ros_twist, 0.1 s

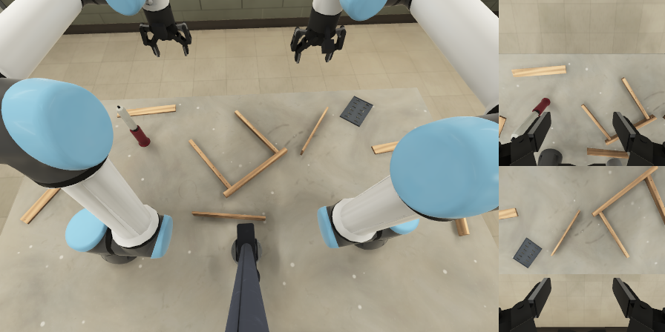R 512 -231 350, 1 0 -100, 0 100 0, 85. L 602 216 320, 0 0 -100, 0 -100 0, 85. Camera -97 -3 844, 45 -2 -89, -5 -100 0

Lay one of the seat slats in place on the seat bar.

right_twist: {linear: {x: 0.000, y: 0.005, z: -0.005}, angular: {x: 0.00, y: 0.00, z: 0.00}}
right_gripper: {position: 0.085}
left_twist: {linear: {x: 0.000, y: 0.000, z: 0.000}, angular: {x: 0.00, y: 0.00, z: 0.00}}
left_gripper: {position: 0.085}
